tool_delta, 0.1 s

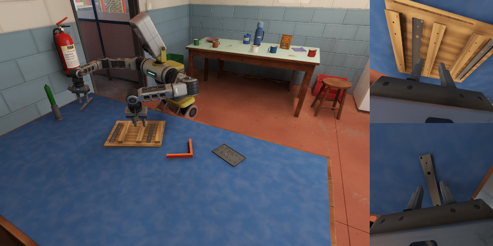R -735 697 1357, 0 100 -1, -100 0 4, 42. L -257 650 979, 0 97 26, -100 0 2, 38. Base. Camera 734, 0 55 84, 100 1 0

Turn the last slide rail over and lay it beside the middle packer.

R500501517 L500500500500500500500 B500500500
